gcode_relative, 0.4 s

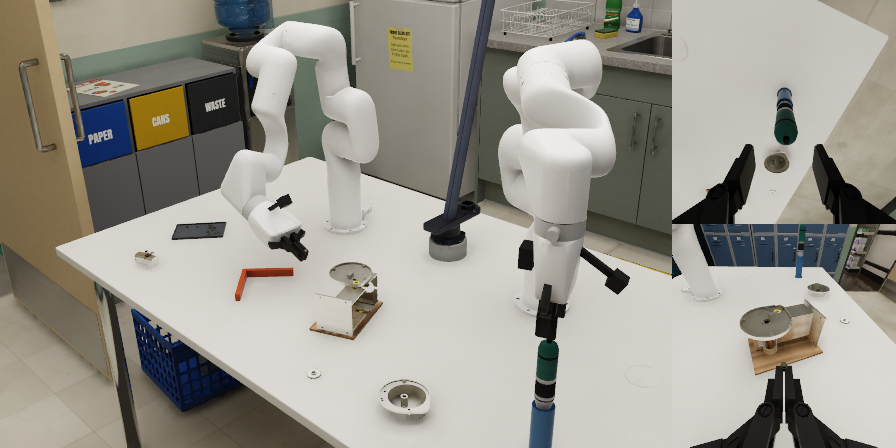R 404 -130 120, 0 93 -38, 100 0 1, 2. L 495 609 287, 0 -1 -100, 94 34 0, 60. Camera 1446 1161 953, -61 -67 -42, -73 69 -5

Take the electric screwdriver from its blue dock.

T1 G91 G1 X0.0 Y0.0 Z0.0 A0.0 B0.0 C0.0 S0.0
T2 G91 G1 X1.0 Y1.7 Z-2.7 A-0.2 B0.0 C1.0 S60.3
